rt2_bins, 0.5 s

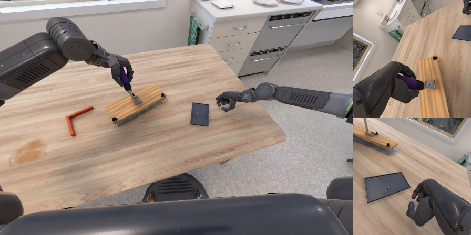R 483 -269 34, -13 28 -95, 87 49 2, 2, tips 17 35 106, 18 59 107, 6 43 74, -10 40 66, -22 39 60. L 524 191 208, 1 11 -99, -86 52 5, 23, tips 15 -27 124, 24 -65 125, 7 -64 125, -10 -43 56, -22 -42 51. Base. Head -3 53. Camera 109 -5 557, 53 -4 -85, -6 -100 0

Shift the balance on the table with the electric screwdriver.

0 128 128 128 128 128 128 252 128 128 128 128 128 128 128 128 128 128 128 128 128 128 128 127 127 130 128 128 128 234 128 128 128 128 128 128 128 128 128 128 128 128 128 128 128 128 128 128 128 128
